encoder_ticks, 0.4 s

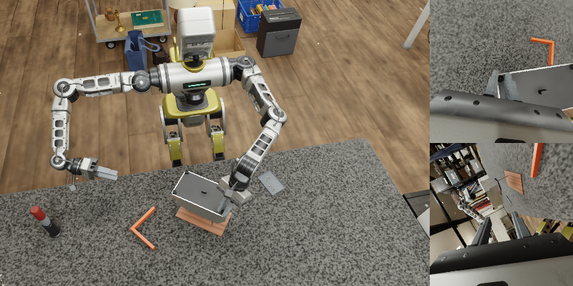R joints 37 94 -63 87 -5 73 -11, 380 -383 202, 31 91 -27, -26 -19 -95, 45. L joints 85 11 -71 55 -96 73 -15, 623 -2 228, 26 -42 -87, -84 -54 1, 15. Torso joints 379. Base. Camera 1125 -171 1316, -59 15 -79, 21 98 3
2471,3115,1334,3040,1992,2874,1922,45,3018,2173,1238,2677,954,2882,1872,15,379,0,0,2048

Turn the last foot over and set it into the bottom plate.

2484,3140,1361,2978,1894,2876,1828,54,3011,2175,1235,2680,949,2875,1869,11,379,0,0,2048
